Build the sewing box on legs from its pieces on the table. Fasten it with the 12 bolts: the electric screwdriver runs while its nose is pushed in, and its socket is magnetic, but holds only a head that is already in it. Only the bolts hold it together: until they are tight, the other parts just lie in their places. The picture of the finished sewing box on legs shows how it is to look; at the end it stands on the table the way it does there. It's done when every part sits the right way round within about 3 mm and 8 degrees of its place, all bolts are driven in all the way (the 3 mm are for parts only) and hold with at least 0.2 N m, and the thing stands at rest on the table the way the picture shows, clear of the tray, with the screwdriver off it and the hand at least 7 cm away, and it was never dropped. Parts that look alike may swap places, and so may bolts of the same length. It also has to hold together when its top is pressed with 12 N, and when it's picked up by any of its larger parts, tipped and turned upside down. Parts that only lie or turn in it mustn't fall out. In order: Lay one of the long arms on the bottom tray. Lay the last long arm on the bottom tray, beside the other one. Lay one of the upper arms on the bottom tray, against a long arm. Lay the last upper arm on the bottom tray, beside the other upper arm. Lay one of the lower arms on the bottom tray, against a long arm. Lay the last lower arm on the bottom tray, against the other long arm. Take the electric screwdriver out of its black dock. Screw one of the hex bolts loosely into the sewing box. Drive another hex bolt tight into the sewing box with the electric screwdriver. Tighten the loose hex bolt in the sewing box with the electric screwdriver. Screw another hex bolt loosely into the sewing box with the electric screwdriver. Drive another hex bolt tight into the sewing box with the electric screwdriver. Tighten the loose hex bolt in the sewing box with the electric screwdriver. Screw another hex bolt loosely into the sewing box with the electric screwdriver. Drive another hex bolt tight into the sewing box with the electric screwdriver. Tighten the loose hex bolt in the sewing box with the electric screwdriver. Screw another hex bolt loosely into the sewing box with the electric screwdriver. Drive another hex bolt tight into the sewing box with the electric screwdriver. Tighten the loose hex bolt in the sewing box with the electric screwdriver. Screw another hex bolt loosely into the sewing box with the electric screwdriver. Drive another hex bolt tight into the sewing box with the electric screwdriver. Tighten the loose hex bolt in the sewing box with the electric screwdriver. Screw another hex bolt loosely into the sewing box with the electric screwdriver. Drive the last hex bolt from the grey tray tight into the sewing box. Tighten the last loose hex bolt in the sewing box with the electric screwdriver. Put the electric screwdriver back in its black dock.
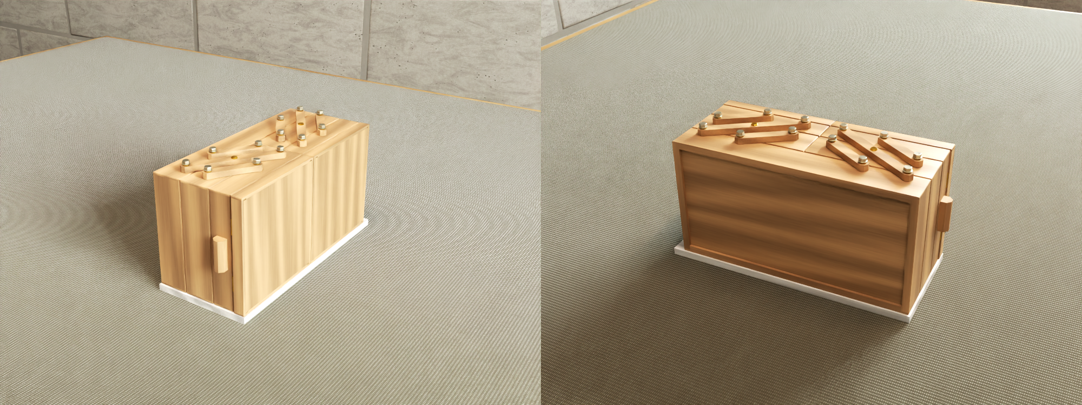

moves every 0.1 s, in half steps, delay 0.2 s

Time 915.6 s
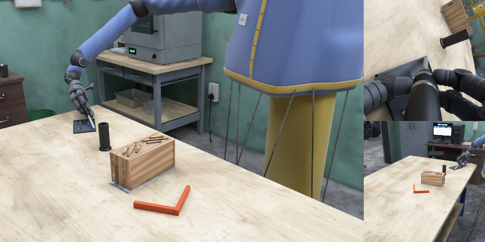C522 R392635620543542420474421445016t500476659i515518659m485512659e447529727

hold
hold
hold
R502494500
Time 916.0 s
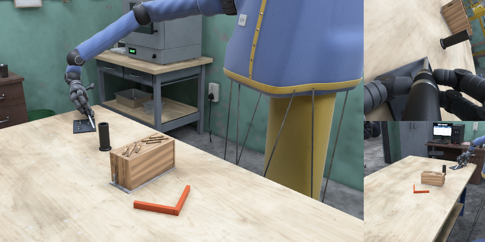C522 R392635621543541420474420445016t500476659i515518659m485512659e449535729

R498492504
R494486504
R492480502
R492474498502500502500
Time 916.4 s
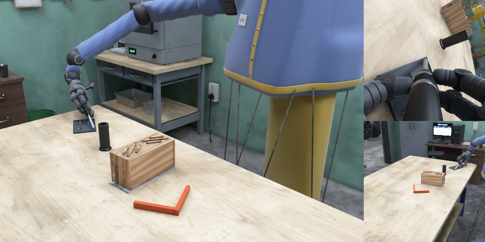C522 R391634621543541420474420445016t500476659i515519659m485512659e449534728

R492474494504500502500
hold
hold
hold
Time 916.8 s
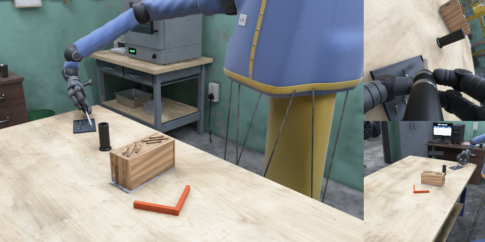C522 R389631621543543420475421444016t500477658i515519659m485512659e448532728

hold
hold
hold
Ri500487495m500493496
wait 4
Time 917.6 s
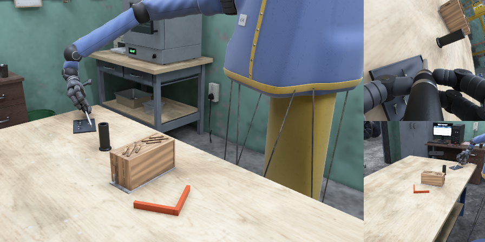C522 R389631621543542420475421444016t500476659i515519659m485512659e448532728

hold
hold
hold
hold
hold
hold
hold
Ri500487494
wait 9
Rt500512494
hold
hold
hold
hold
hold
hold
hold
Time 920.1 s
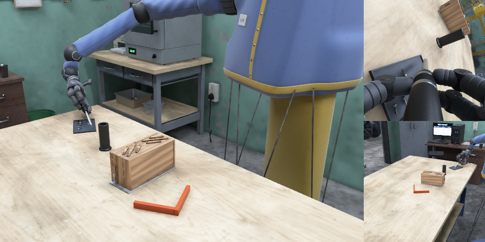C522 R389631621543542420475421444016t500476659i515518659m485512659e448532728

hold
hold
hold
hold
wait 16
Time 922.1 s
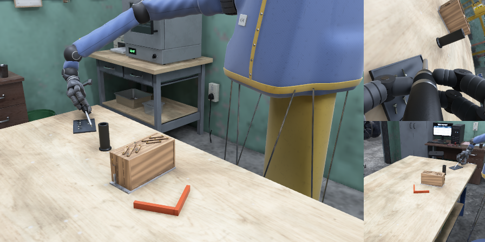C522 R389631621543542420475421444016t500476659i515518659m485512659e448532728

Rm500493497
Ri500486493
hold
hold
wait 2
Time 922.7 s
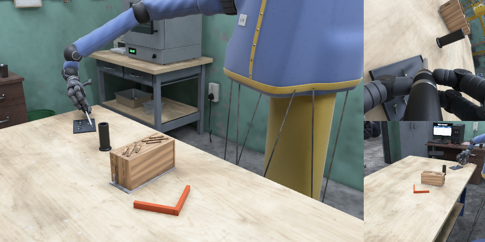C522 R389631621543542420475421444016t500476659i515518659m485512660e448532728

hold
hold
hold
hold
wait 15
